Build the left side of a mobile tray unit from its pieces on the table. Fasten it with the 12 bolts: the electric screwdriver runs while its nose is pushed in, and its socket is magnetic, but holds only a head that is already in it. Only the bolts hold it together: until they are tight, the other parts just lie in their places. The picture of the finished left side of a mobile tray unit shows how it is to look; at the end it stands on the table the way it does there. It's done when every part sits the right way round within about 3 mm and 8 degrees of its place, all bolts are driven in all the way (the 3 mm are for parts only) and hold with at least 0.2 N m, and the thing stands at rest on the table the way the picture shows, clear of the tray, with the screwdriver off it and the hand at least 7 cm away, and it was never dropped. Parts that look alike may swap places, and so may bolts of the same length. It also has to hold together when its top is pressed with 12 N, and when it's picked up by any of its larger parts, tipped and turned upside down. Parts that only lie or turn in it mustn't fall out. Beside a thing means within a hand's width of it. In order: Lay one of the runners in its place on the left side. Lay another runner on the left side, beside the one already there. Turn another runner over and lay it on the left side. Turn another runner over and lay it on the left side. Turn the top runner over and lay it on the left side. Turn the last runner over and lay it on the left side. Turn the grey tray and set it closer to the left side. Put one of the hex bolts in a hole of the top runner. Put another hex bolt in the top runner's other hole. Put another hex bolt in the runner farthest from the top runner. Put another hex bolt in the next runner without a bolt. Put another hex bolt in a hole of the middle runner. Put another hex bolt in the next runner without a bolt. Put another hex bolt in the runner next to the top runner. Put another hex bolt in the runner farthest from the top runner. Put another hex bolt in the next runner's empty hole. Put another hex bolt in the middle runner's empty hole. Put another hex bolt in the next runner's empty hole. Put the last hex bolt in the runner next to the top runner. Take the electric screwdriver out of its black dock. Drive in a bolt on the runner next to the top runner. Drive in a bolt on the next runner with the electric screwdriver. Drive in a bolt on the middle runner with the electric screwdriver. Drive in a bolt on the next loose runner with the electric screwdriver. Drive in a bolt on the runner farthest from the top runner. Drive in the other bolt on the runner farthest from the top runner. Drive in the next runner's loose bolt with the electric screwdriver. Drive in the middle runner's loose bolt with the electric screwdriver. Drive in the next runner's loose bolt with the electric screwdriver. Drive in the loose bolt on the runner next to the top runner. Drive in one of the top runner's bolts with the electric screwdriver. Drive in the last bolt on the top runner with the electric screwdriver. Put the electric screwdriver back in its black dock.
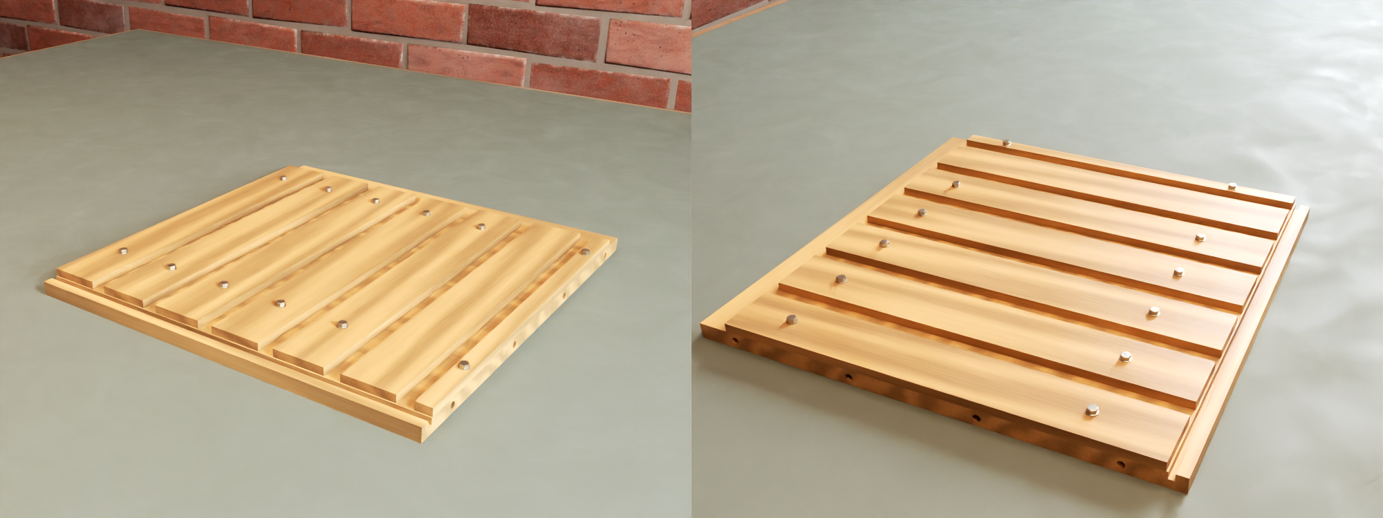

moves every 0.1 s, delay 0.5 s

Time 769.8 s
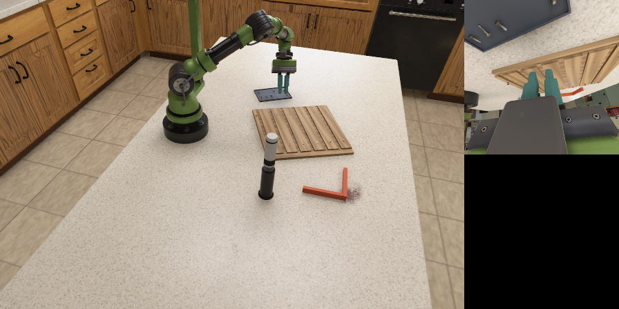C540 R551676554501577436600500502014e520597527

R497510517494495498500
R499509507
R499506502e502506500
hold
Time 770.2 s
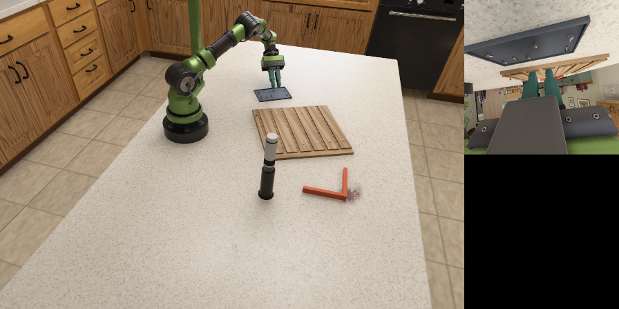C540 R547679572516558420598500520014e511610555

hold
hold
hold
hold
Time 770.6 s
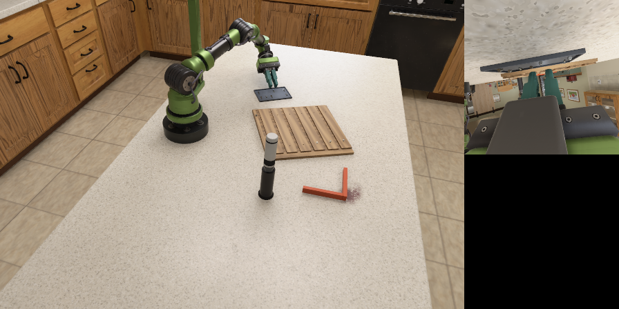C540 R546683577521553418597500524014e508616560

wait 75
R501502499500501500500
R502504499
R502507498500502500500
R502507498500502500500
R501505499
hold
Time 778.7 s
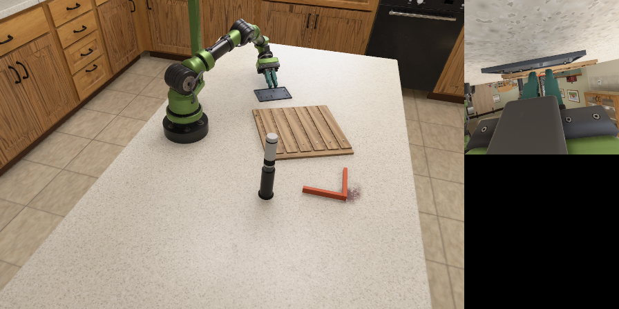C540 R546683577520553418597500524014e509617560

R500501500
R500500500500500500486
hold
hold
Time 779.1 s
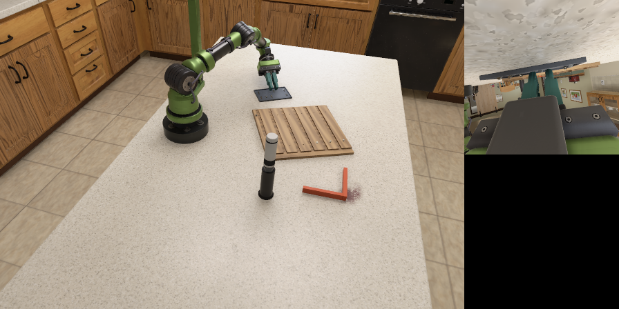C540 R547686576518553417598500521014e510619560

hold
hold
hold
hold
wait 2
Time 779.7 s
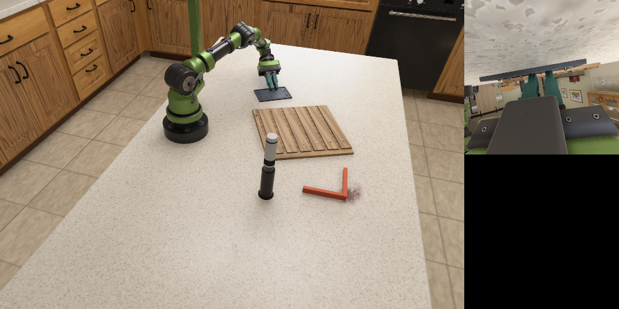C540 R547686576518553417598500521006e509619560

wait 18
R500499500
R500495500
R500491499500501500500
R499486496502504501500
R500483492504507501500
R501483485506512501500
R501485478508516501500
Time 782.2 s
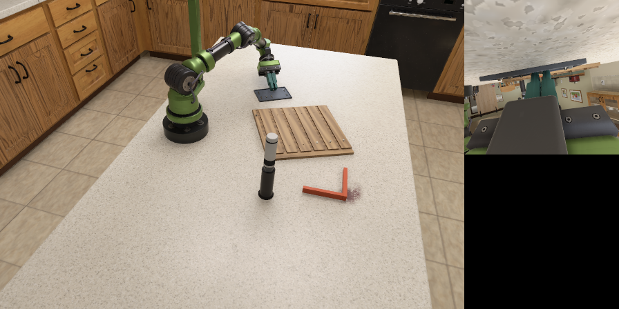C540 R547685576518553417598500522006e509619560

R500489473510520500500e522482461
R500492471512523499500
R500494470512525498500
R501495470512525497500
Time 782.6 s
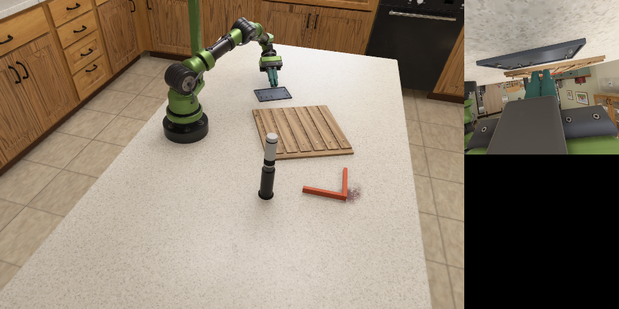C540 R547679572509558419599500511006e511612555

R502496471512525496500
R502497471512525495500e512493441
R502497471511524494500
R503497471511524493500
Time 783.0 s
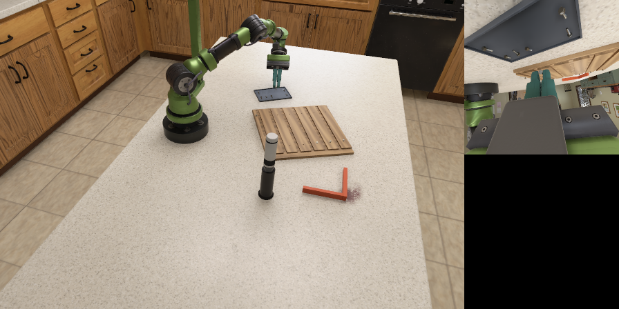C540 R547675560486571431598499479006e521605537

R504498471510525492500
R504499471509525492500e494498444
R505500471508524491500
R505501471507524490500
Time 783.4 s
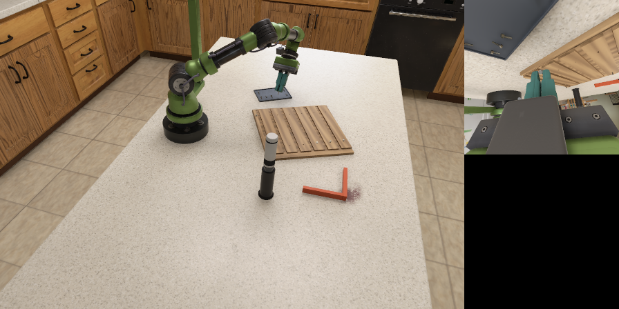C540 R548674548470583453584499446006e526601513

R507501471506525489500e482500452
R508500471505525488500
R508501469504524488500
R507501468503524488500e475500462
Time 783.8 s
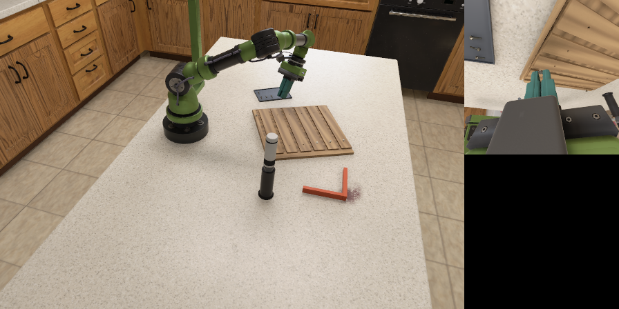C540 R550673535468592477559500419006e523600489

R507501468502524488500
R507501468500524487500
R507502467499524487500
R507503466498525487500e475499477
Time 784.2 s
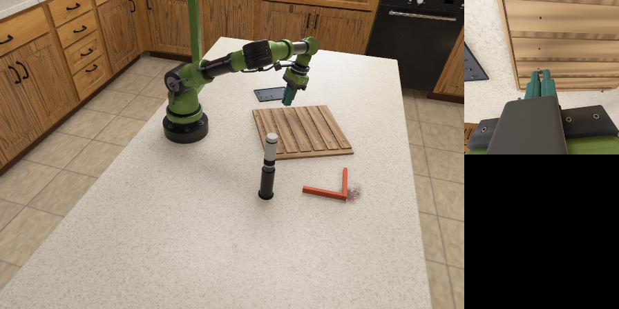C540 R553673523480598494527500404006e515599469

R508504466497525488500
R508505465496524488500
R508505464495524488500
R507505465495524489500e485497492
